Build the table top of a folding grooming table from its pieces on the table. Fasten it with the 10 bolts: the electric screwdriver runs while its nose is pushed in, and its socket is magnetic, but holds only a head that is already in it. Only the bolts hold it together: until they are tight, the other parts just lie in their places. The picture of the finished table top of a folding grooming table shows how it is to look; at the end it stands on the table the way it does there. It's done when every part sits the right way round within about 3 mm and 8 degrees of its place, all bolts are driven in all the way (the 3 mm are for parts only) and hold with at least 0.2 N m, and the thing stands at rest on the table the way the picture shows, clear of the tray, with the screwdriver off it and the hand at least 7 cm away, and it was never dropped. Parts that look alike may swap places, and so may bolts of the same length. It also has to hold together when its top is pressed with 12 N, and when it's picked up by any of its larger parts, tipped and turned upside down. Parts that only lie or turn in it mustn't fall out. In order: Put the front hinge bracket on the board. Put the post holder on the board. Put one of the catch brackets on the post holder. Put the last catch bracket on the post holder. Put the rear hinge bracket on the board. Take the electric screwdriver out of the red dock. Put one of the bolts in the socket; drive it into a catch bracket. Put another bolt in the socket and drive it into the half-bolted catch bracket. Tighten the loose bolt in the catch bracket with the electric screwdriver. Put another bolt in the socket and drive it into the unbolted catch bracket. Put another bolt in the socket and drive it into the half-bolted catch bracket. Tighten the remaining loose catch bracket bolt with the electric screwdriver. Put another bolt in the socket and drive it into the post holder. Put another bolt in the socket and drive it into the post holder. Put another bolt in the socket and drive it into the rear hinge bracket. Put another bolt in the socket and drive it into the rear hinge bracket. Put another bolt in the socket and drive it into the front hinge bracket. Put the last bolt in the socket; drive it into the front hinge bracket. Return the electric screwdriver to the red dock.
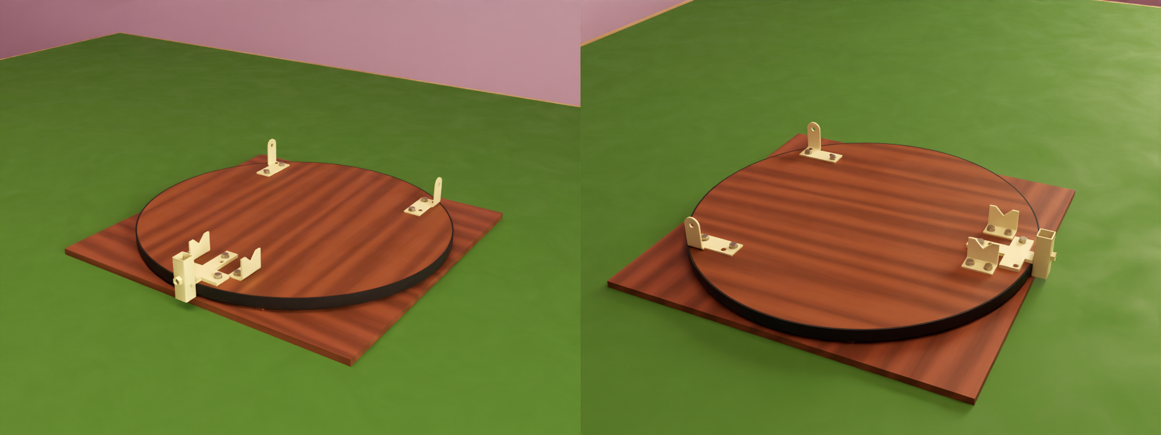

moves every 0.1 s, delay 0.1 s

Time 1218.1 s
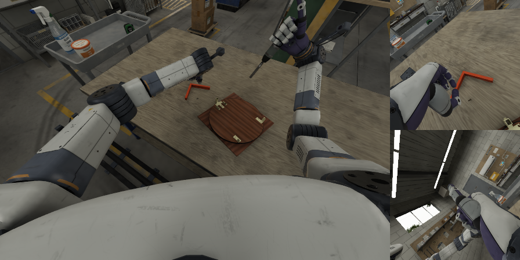C560 R570545362431462438448467579000t568594580i522537567m506532559r489529557l473536568e596601298 L506617391518598513554501416000t517463607i519444608m506457574r490460566l478461560e443573313

hold
hold
hold
hold
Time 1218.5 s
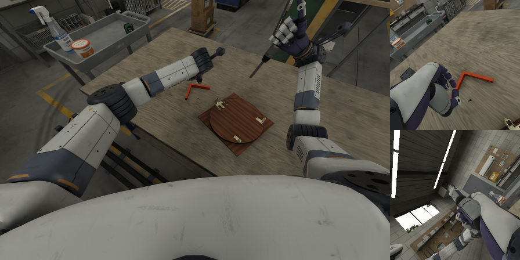C560 R570545362431462438448467579000t568594580i522537567m506532559r489529557l473536568e596601298 L506617391518598513554501416000t517463607i519444608m506457574r490460566l478461560e443573313

hold
hold
hold
hold
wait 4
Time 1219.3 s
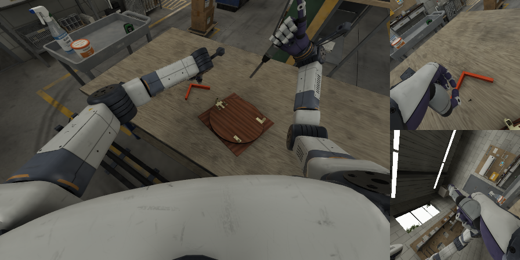C560 R570545362431462438448467579000t568594580i522537567m506532559r489529557l473536568e596601298 L506617391518598513554501416000t517463607i519444608m506457574r490460566l478461560e444573313

L498507499e498500500
L496519498
L494532496
L494542494e496518494
